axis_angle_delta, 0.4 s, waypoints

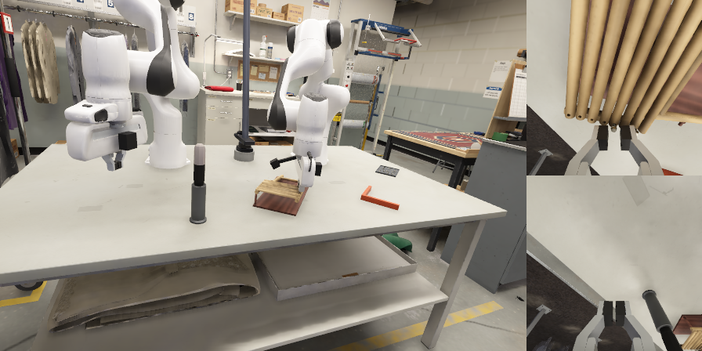R 577 -506 171, 0 1 -100, -80 60 1, 3. L 549 20 79, 0 0 -100, -93 37 0, 13. Camera 1292 -425 406, -87 36 -33, 35 93 10

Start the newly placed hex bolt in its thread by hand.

right rotation: -0.88 0.14 0.46 0.3; gripper: 0.6
left position: 0.0 0.0 0.0; gripper: 0.5
